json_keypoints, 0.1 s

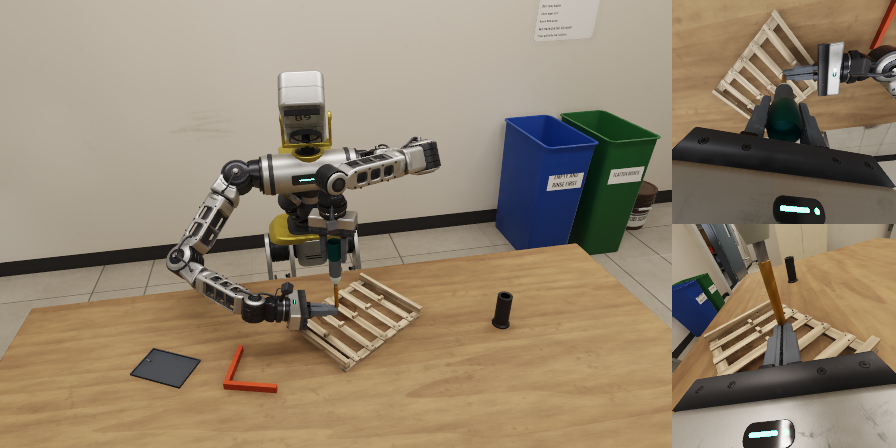R 445 6 88, 0 98 -18, 100 0 0, 1. L 446 16 260, 0 0 -100, -38 -93 0, 37. Base. Camera 1445 -112 931, -86 12 -50, 15 99 -4
{"right": {"points": [445.2, -111.7, 110.3, 434.6, 6.3, 88.3, 455.9, 6.2, 88.2]}, "left": {"points": [446.5, 16.4, 379.6, 435.4, -9.8, 259.7, 456.9, 42.7, 259.6]}, "base": [0.0, 0.0, 0.000]}

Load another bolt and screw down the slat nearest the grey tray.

{"right": {"points": [445.1, -111.8, 110.4, 435.1, 6.2, 88.6, 455.1, 6.2, 88.6]}, "left": {"points": [446.0, 16.5, 380.5, 436.8, -5.4, 260.5, 454.7, 38.3, 260.5]}, "base": [-0.1, 0.0, 0.000]}
